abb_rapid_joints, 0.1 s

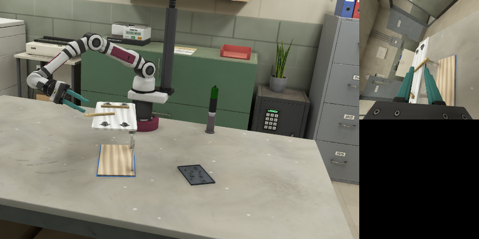R joints 41 59 69 21 125 75, 454 -105 218, 27 94 -23, 23 -29 -93, 26. Camera 1778 473 669, -94 -15 -32, -19 98 9
MoveAbsJ [40.7,58.8,68.9,20.6,125.2,75.2], vmax, fine, tool0;
g_MoveTo 26.0;

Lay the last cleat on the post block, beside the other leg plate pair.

MoveAbsJ [39.5,56.6,68.1,17.0,123.5,71.1], vmax, fine, tool0;
